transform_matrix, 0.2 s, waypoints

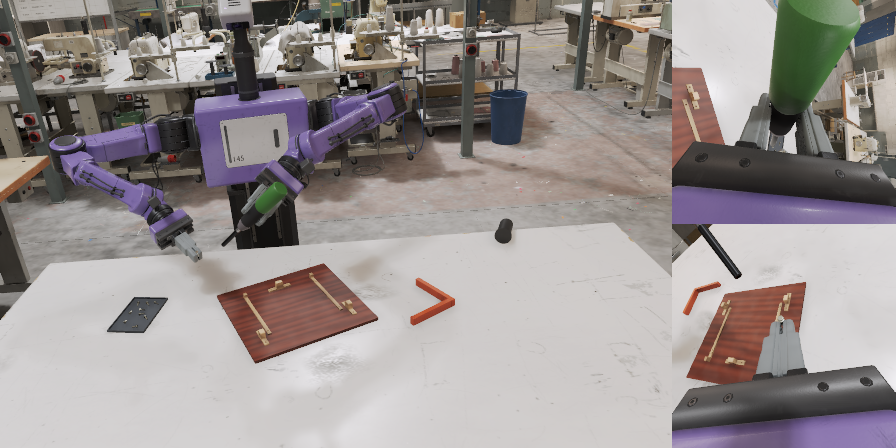R 561 -196 927, 71 53 -46, 50 -84 -18, 2. L 657 -45 1051, 57 -69 -44, -22 -65 73, 31. Base. Camera 1825 -63 1562, -89 15 -43, 20 98 -7
right matrix: 0.485 0.504 0.715 0.561 0.099 -0.844 0.527 -0.196 0.869 -0.185 -0.459 0.927; gripper: 0.002
left matrix: 0.787 -0.224 0.574 0.657 0.318 -0.650 -0.690 -0.045 0.528 0.726 -0.441 1.051; gripper: 0.031
base: 0.000 0.000 0.000

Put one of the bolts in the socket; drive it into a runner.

right matrix: 0.467 0.584 0.665 0.554 0.241 -0.807 0.539 -0.176 0.851 -0.092 -0.517 0.887; gripper: 0.000
left matrix: 0.738 -0.349 0.577 0.639 0.202 -0.703 -0.682 -0.065 0.644 0.620 -0.449 1.048; gripper: 0.000
